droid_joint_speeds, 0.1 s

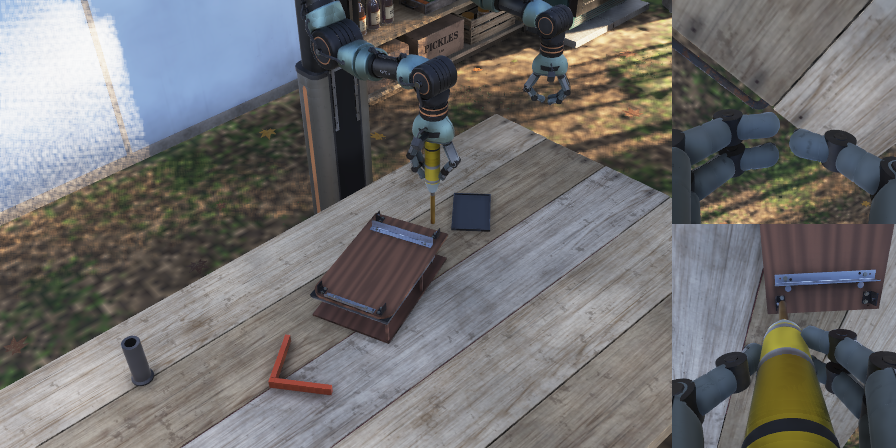R joints 28 1 74 1 -103 159, 562 -243 1023, -2 1 -100, -93 -36 2, 23, tips 0 -21 144, 12 20 147, -12 18 146. L joints 1 13 86 13 -87 38, 422 321 901, 0 0 -100, -78 -62 0, 6, tips 0 12 129, 12 -11 130, -12 -11 131. Torso joints 943. Base. Camera 1557 -1214 2012, -64 45 -63, 62 78 -8

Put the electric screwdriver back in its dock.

[-0.05, 0.08, 0.11, 0.08, -0.06, -0.02, 0.93, 0.000, 0.000, 0.000, 0.000, 0.000, 0.000, 0.000, 0.000, 0.000, 0.00, 0.00, 0.01, 0.00, 0.00, 0.00, 0.95, 0.000, 0.000, 0.000, 0.000, 0.000, 0.000, 0.000, 0.000, 0.000, 0.000, 0.000, 0.000, 0.00]
